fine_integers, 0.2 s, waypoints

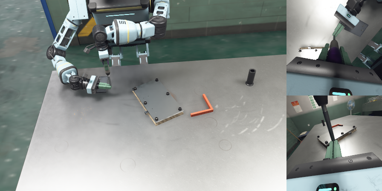R 477 -93 102, 18 98 -8, 98 -18 0, 2. L 479 -85 261, 0 0 -100, -99 -17 0, 34. Base. Camera 1749 168 1287, -70 -4 -71, 2 100 -8
47697,-9267,10174,-14095,-11667,-12996,246,47865,-8451,26116,23999,-20258,83,3418,0,0,0

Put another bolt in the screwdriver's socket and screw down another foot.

47692,-9235,10396,-14022,-11632,-13033,480,47858,-8544,25873,23930,-20353,82,29,-3,-5,2
